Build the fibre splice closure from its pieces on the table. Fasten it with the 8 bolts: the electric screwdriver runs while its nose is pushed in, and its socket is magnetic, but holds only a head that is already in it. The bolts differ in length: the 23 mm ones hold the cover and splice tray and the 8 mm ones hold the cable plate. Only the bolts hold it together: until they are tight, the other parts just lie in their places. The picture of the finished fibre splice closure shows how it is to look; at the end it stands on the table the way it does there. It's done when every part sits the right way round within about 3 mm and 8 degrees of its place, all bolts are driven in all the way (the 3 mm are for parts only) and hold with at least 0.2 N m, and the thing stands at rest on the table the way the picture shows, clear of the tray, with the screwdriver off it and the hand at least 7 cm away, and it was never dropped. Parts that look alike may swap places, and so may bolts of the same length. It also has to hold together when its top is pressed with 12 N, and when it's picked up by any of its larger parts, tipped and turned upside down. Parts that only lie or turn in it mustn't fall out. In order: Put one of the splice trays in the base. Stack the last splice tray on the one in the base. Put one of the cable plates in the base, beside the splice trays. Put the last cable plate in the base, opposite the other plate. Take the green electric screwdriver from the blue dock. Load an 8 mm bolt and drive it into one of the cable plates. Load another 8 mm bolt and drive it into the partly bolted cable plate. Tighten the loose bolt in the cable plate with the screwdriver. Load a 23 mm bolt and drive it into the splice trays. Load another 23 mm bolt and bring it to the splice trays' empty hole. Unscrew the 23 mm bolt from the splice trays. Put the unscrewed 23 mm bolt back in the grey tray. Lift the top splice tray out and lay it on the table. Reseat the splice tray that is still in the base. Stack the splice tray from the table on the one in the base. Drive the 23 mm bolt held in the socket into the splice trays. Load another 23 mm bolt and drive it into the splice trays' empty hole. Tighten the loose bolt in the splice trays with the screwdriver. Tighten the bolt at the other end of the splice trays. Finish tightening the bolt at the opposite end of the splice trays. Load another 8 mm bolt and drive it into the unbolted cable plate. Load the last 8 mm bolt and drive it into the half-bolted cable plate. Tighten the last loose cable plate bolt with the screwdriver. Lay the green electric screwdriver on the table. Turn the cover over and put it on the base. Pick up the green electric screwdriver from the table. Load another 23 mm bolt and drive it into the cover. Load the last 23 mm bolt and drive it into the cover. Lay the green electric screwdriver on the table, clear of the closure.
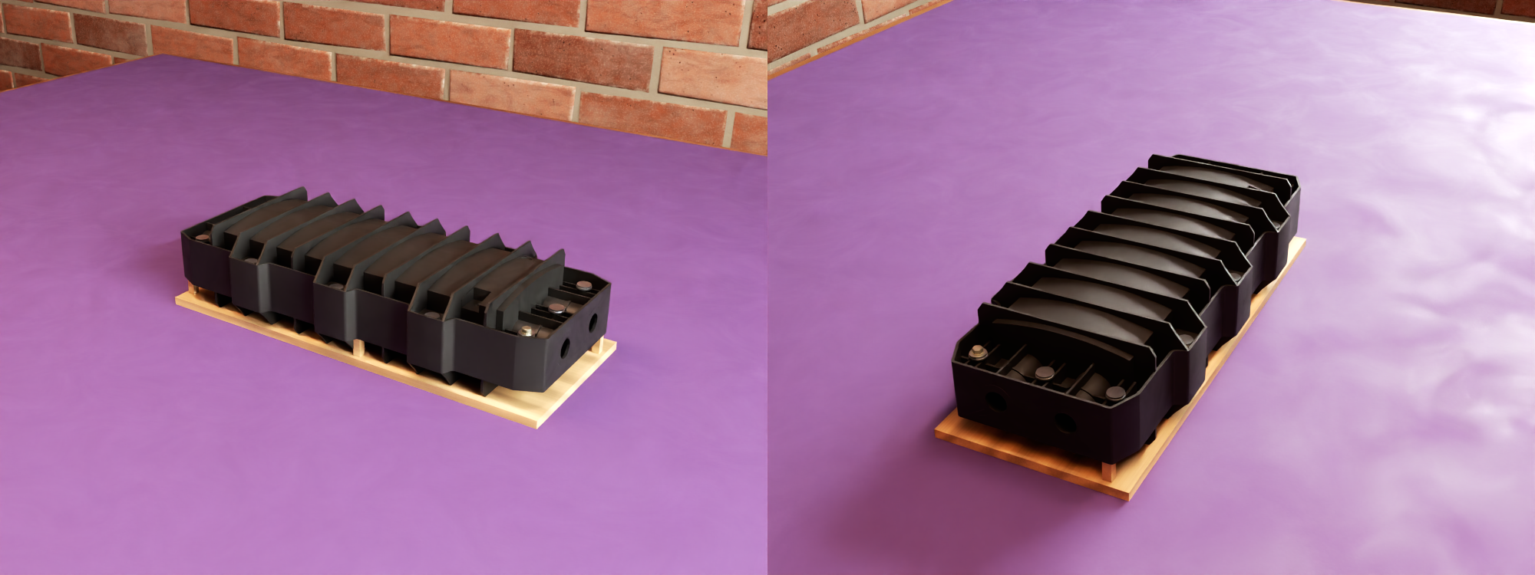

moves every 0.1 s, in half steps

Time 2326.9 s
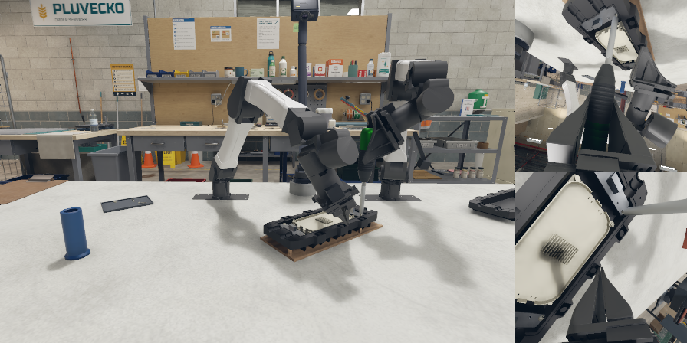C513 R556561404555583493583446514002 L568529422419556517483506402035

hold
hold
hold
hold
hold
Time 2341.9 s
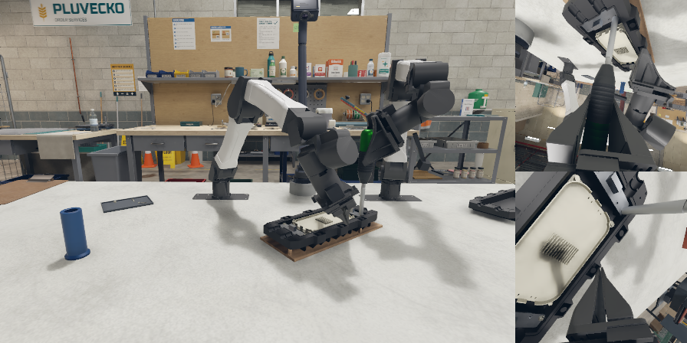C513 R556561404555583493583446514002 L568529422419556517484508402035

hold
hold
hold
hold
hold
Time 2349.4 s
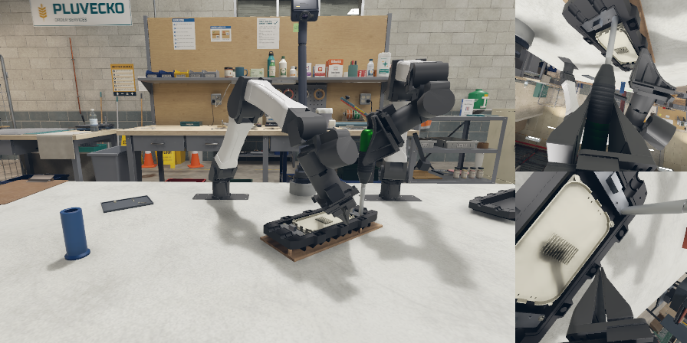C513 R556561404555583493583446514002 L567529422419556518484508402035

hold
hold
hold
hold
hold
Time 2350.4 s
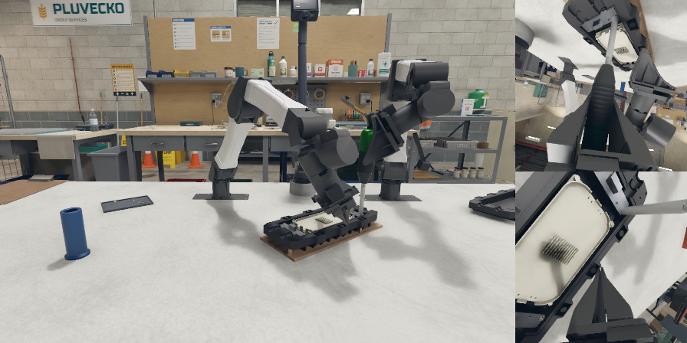C513 R556561404555583493583446514002 L567529422419555518484508402035

hold
hold
hold
hold
hold
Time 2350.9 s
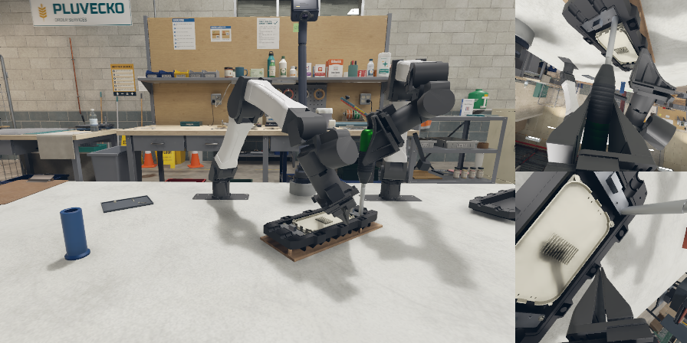C513 R556561404555583493583446514002 L567529422419555518484508402035

hold
hold
hold
L492494494498502506500
L490472500492502510500
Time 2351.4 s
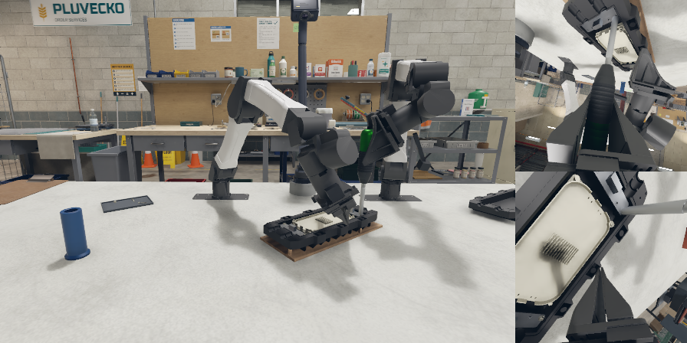C513 R556561404555583493583446514002 L567529422419555518484508402035

L490452506486502514500
L490444508484502514500
L490440508482502516500
hold
hold
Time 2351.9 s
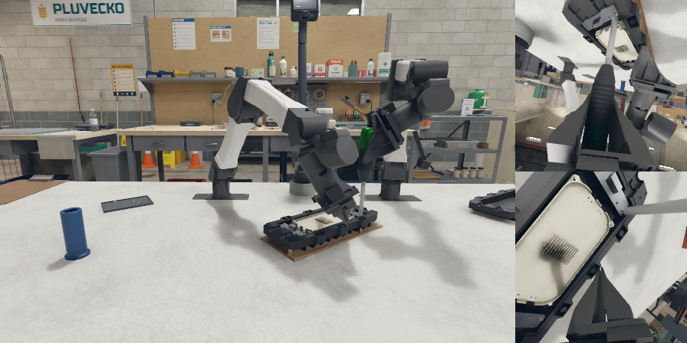C513 R556561404555583493583446514002 L568528422418555517484506402035

hold
hold
hold
hold
hold
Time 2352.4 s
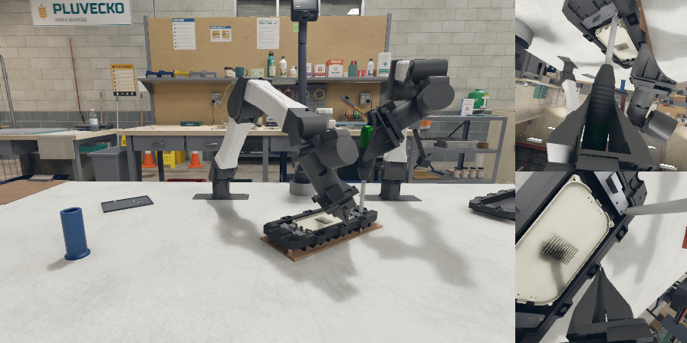C513 R556561404555583493583446514002 L568527422418555516484504401035

hold
hold
hold
hold
hold
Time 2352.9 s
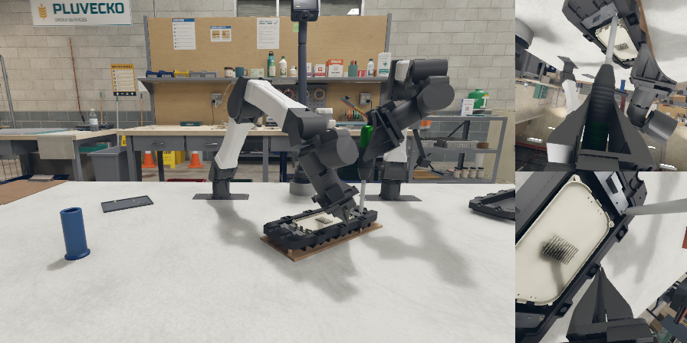C513 R556561404555583493583446514002 L568527422418555516484504401035

hold
hold
hold
hold
hold
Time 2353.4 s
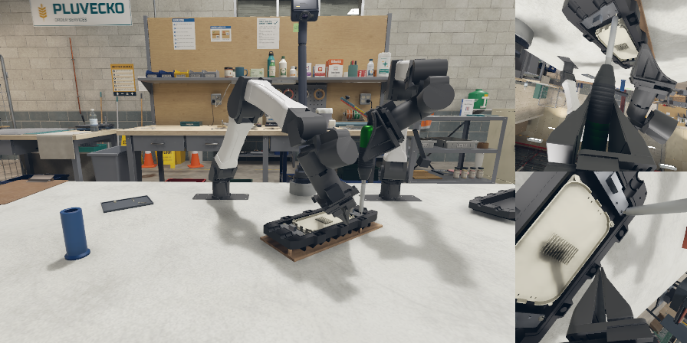C513 R556561404555583493583446514002 L568527422418555516484504401035

hold
hold
hold
hold
hold
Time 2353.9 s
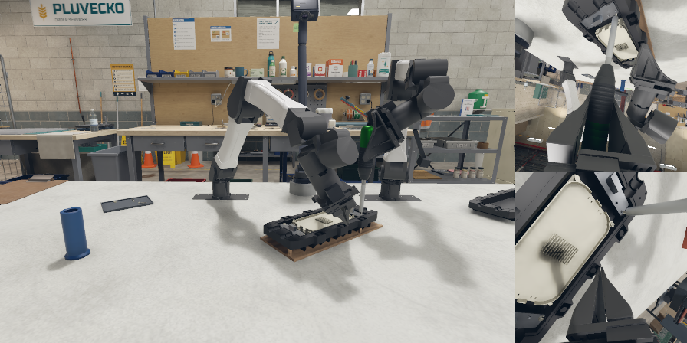C513 R556561404555583493583446514002 L568527422418555516484504401035

hold
hold
hold
hold
hold
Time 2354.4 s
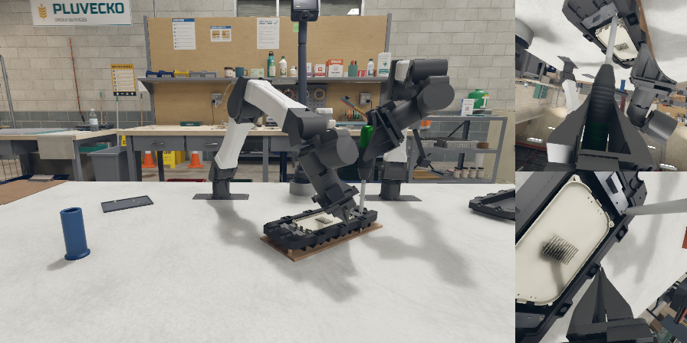C513 R556561404555583493583446514002 L568527422418555516484504401035

hold
hold
hold
hold
hold
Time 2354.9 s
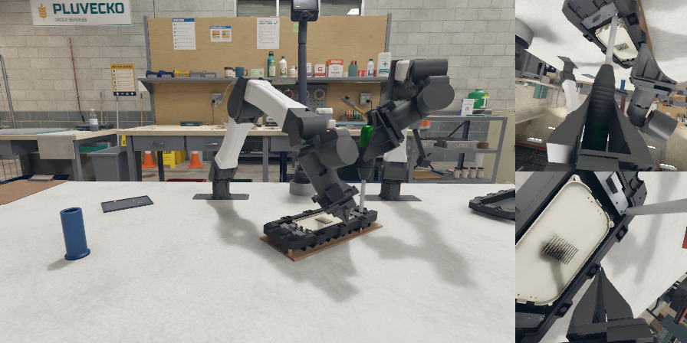C513 R556561404555583493583446514002 L568527422418555516484504401035

hold
hold
hold
hold
hold
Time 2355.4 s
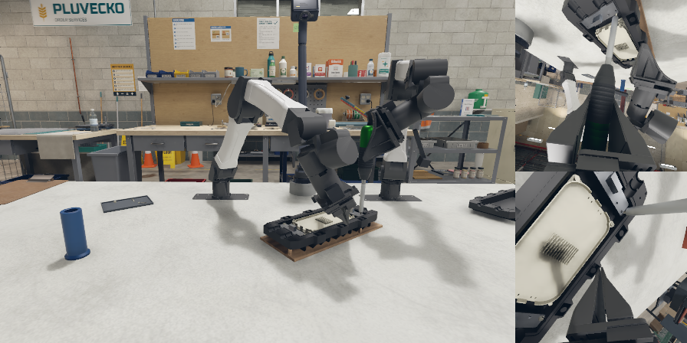C513 R556561404555583493583446514002 L568527422418555516484504401035

hold
hold
hold
hold
L490464500490502510500
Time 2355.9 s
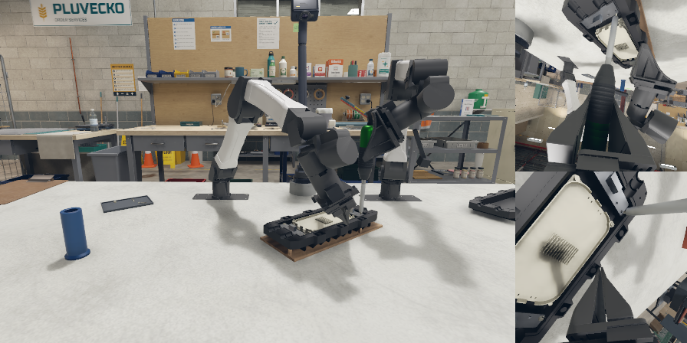C513 R556561404555583493583446514002 L568527422418555516484504401035

L494476498492500506500
L492480498494500506500
L490476498494500510500
L486474500496502512500
hold
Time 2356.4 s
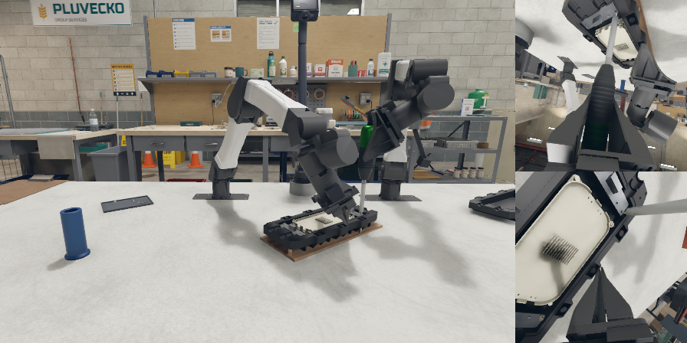C513 R556561404555583493583446514002 L568527422418555516484505401035

L486472500
hold
hold
hold
hold
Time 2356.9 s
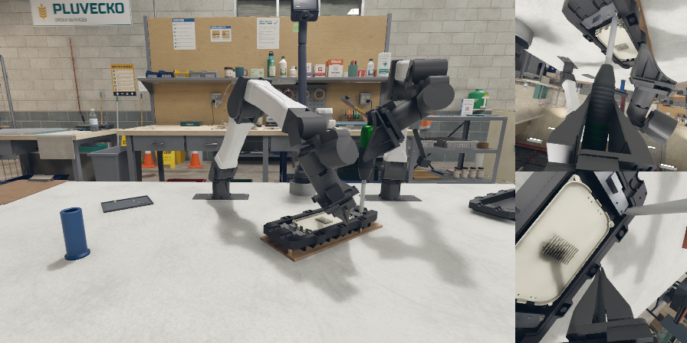C513 R556561404555583493583446514002 L568527422418555516484505401035

hold
hold
hold
hold
hold
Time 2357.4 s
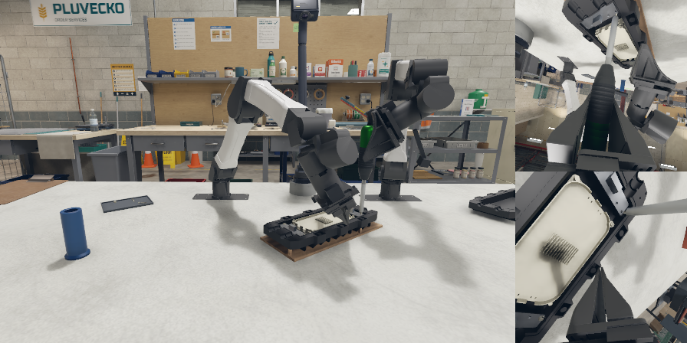C513 R556561404555583493583446514002 L568527422418555516484505401035

hold
hold
hold
hold
hold
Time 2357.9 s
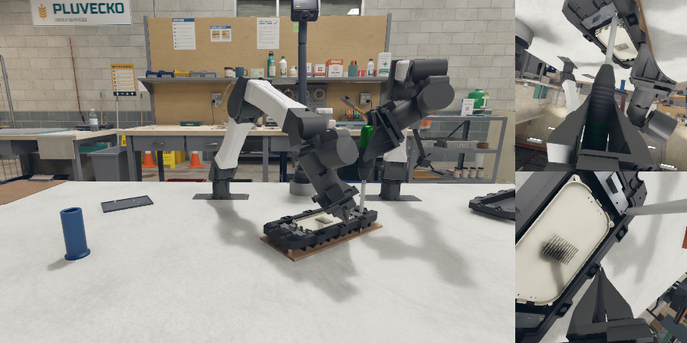C513 R556561404555583493583446514002 L568527422418555516484505401035

hold
hold
hold
hold
hold
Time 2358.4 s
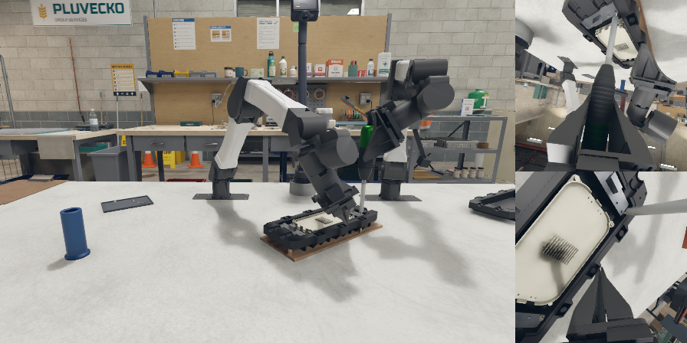C513 R556561404555583493583446514002 L568527422418555516484505401035

hold
hold
hold
hold
hold
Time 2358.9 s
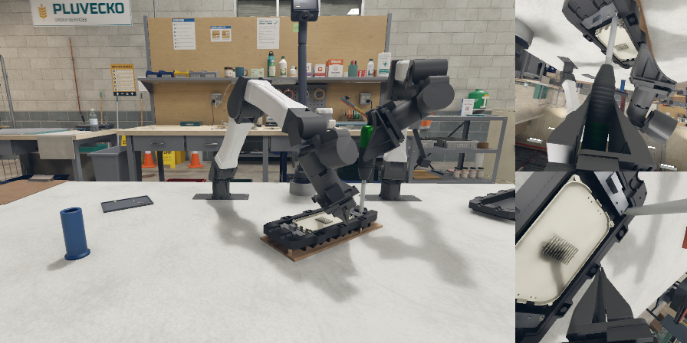C513 R556561404555583493583446514002 L568527422418555516484505401035

hold
hold
hold
hold
hold
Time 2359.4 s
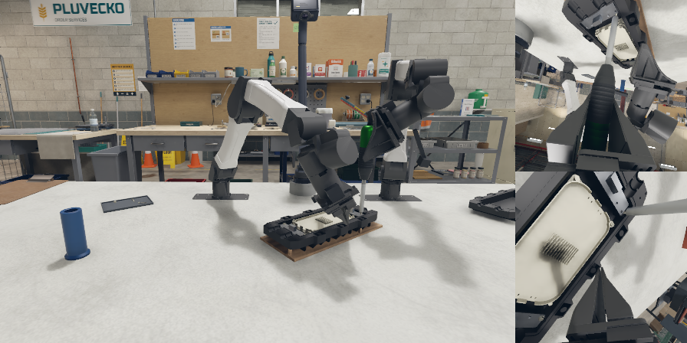C513 R556561404555583493583446514002 L568527422418555516484504401035

hold
hold
hold
hold
hold
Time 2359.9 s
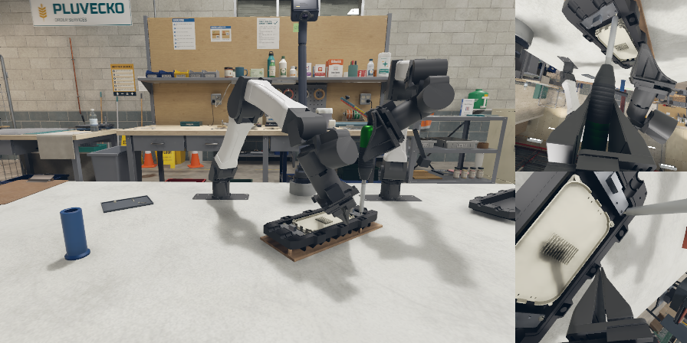C513 R556561404555583493583446514002 L568527422418555516484504401035

hold
hold
hold
hold
hold
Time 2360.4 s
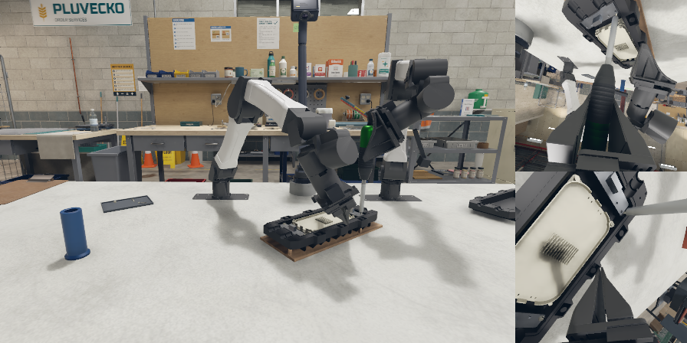C513 R556561404555583493583446514002 L568527422418555516484504401035

hold
hold
hold
L486478498
L484486496500500510500
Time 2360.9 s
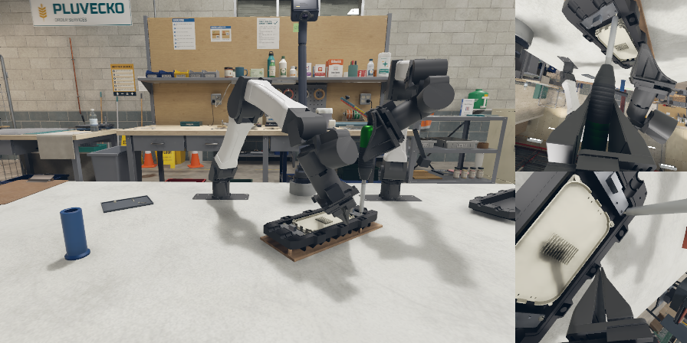C513 R556561404555583493583446514002 L568527422418555516484504401035

L484494494504500510500
L484498494
L486502492506500508500
L488508492506500506500
L490508492506500504500
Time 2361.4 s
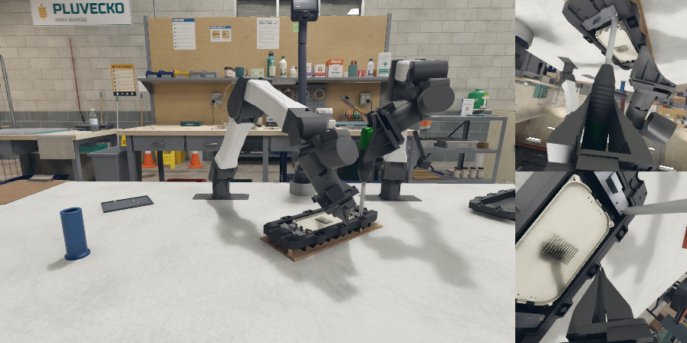C513 R556561404555583493583446514002 L568529422419556517484507402035

L492506494
L492504494504500504500
hold
hold
hold
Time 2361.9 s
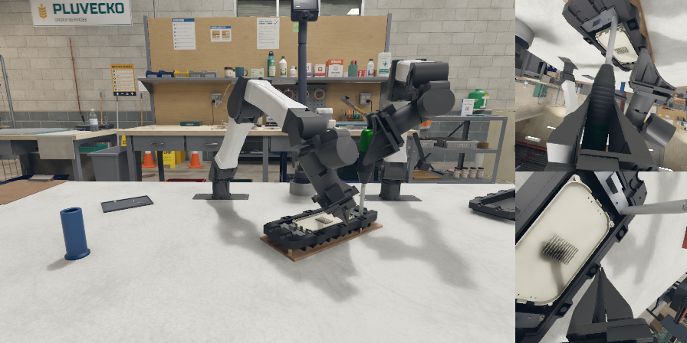C513 R556561404555583493583446514002 L567529422419556518484508402035

hold
hold
hold
hold
hold
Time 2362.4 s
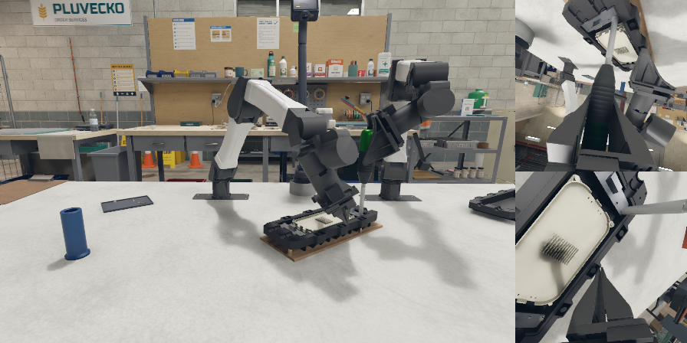C513 R556561404555583493583446514002 L567529422419556518484508402035

hold
hold
hold
hold
hold
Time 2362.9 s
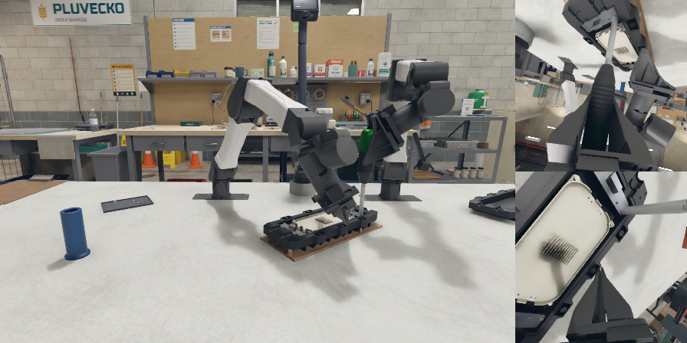C513 R556561404555583493583446514002 L567529422419556518484508402035

hold
hold
hold
hold
hold
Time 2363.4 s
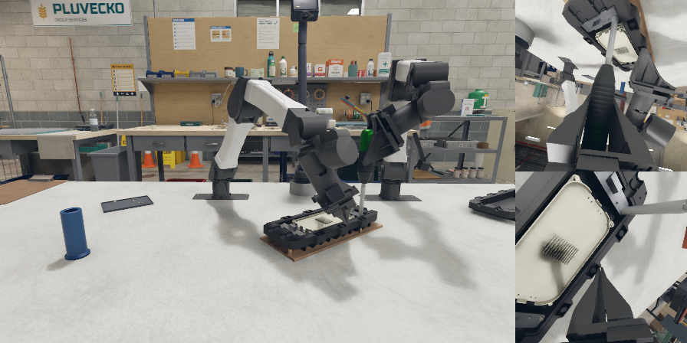C513 R556561404555583493583446514002 L567529422419556518484508402035

hold
hold
hold
hold
hold
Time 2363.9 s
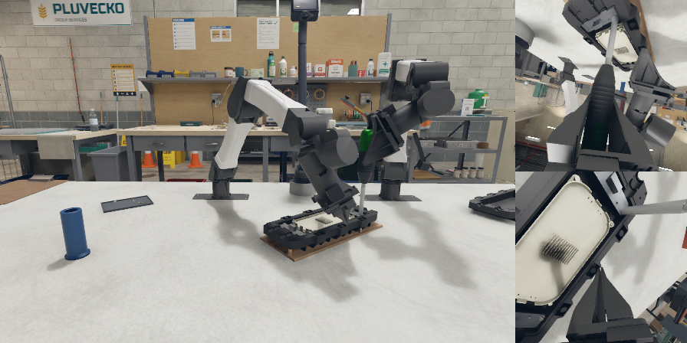C513 R556561404555583493583446514002 L567529422419556518484508402035

hold
hold
hold
hold
hold
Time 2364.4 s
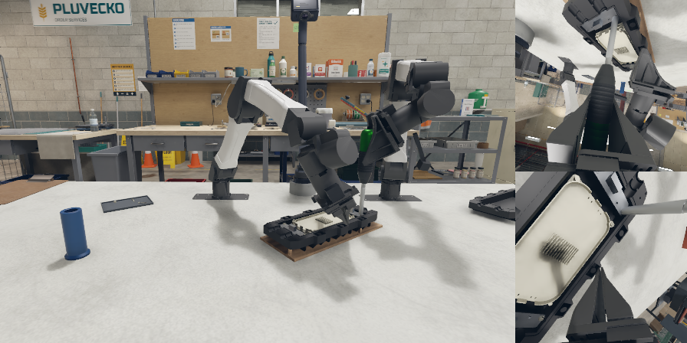C513 R556561404555583493583446514002 L567529422419556518484508402035

hold
hold
hold
hold
hold
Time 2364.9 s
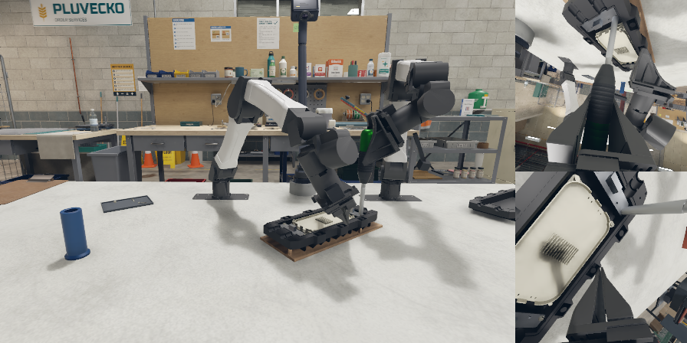C513 R556561404555583493583446514002 L567529422419556518484508402035

hold
hold
hold
hold
hold
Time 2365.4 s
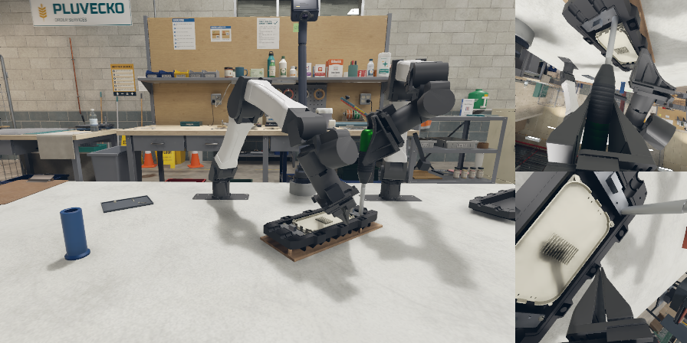C513 R556561404555583493583446514002 L567529422419556518484508402035

hold
hold
hold
hold
hold
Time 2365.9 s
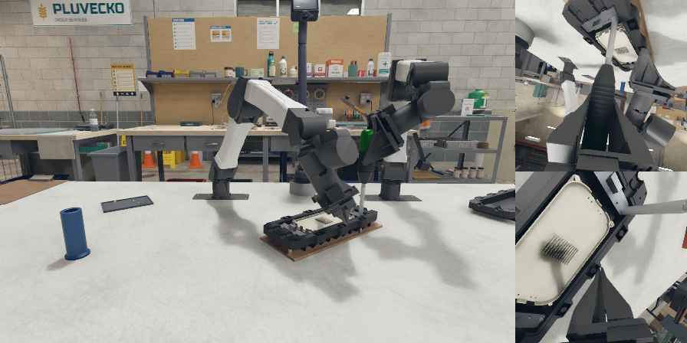C513 R556561404555583493583446514002 L567529422419556518484508402035

hold
hold
hold
L492490498498500506500
L490466502492500512500
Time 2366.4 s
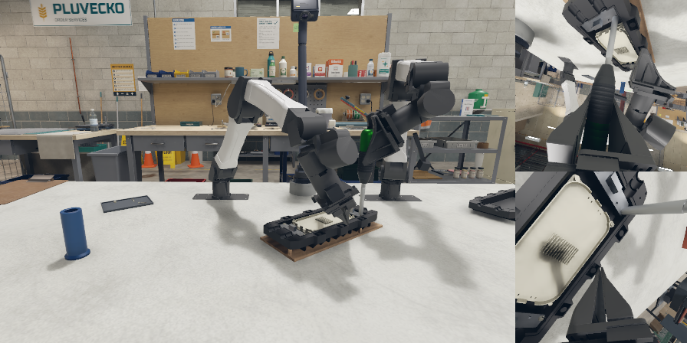C513 R556561404555583493583446514002 L567529422419556518484508402035

L490454502484502512500
L494456496476506510500
hold
L492454498480504512500
L490462498488502512500
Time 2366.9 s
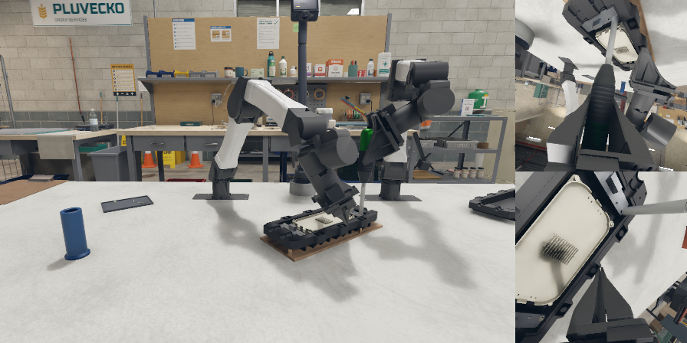C513 R556561404555583493583446514002 L568529422419556518483507402035

L488478494496502510500
L488490490500502508500
L488496490502502506500
L490498490
L490496492
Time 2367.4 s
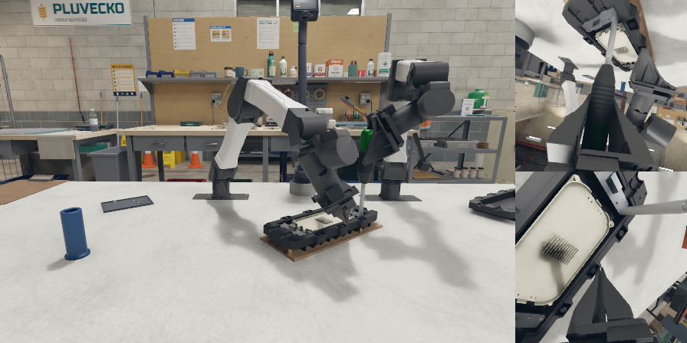C513 R556561404555583493583446514002 L567529422419555518483508402035

L492498492500500504500
hold
hold
hold
hold
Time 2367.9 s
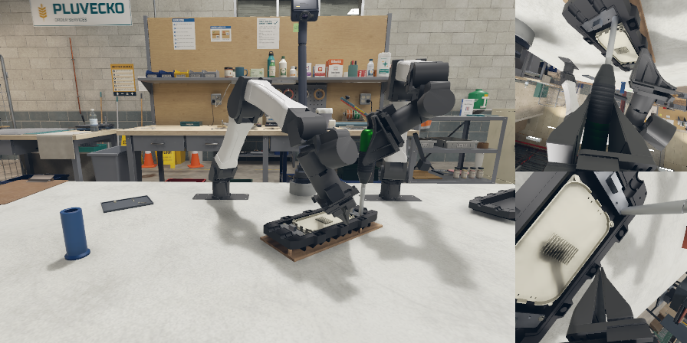C513 R556561404555583493583446514002 L567529422419555518483508402035

hold
hold
hold
hold
hold
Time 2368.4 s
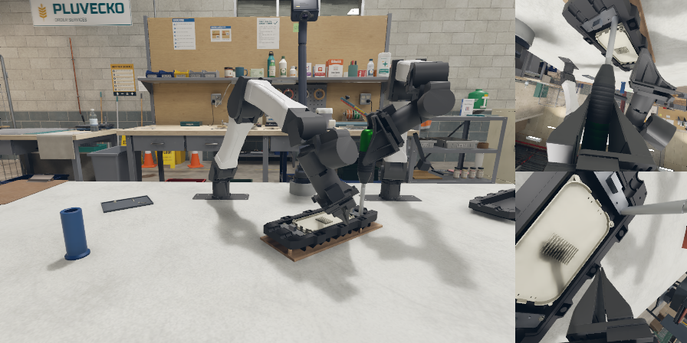C513 R556561404555583493583446514002 L567529422419555518483508402035

hold
hold
hold
hold
hold
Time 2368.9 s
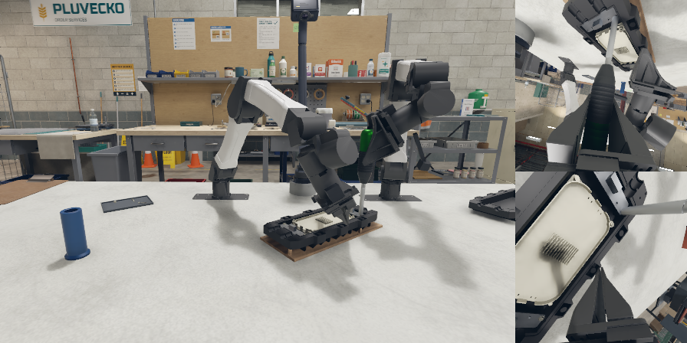C513 R556561404555583493583446514002 L567529422419555518483508402035

hold
hold
hold
hold
hold
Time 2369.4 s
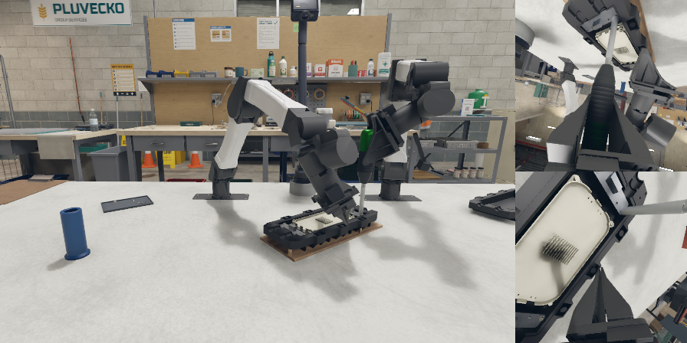C513 R556561404555583493583446514002 L567529422419555518483508402035

hold
hold
hold
hold
hold
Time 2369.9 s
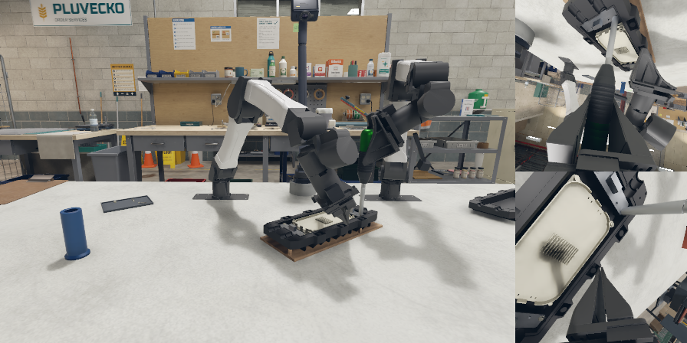C513 R556561404555583493583446514002 L567529422419555518483508402035

hold
hold
hold
hold
hold
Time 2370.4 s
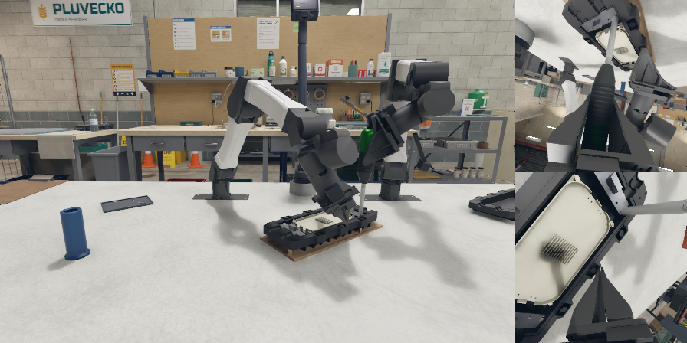C513 R556561404555583493583446514002 L567529422419555518483508402035

hold
hold
hold
hold
hold
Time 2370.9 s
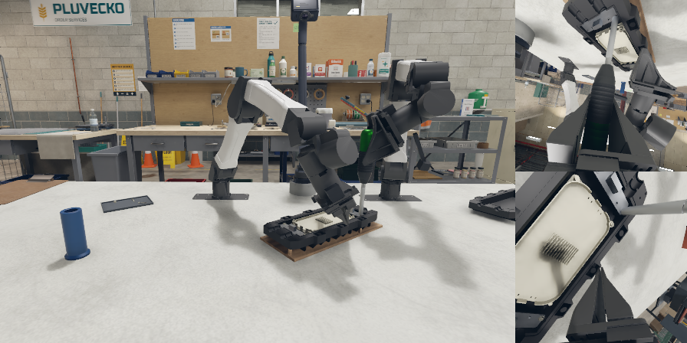C513 R556561404555583493583446514002 L567529422419555518483508402035

hold
hold
hold
hold
hold
